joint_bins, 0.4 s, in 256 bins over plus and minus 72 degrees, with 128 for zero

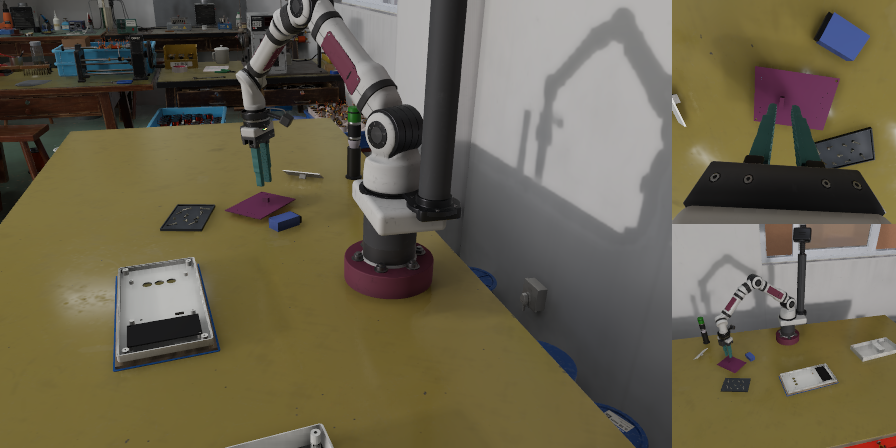R joints 63 45 88 -20 58 -35, 192 -408 834, -7 0 -100, 65 76 -4, 21. Camera 314 918 1303, -20 -89 -41, -97 22 0

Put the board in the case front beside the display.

131 128 129 134 124 126 67
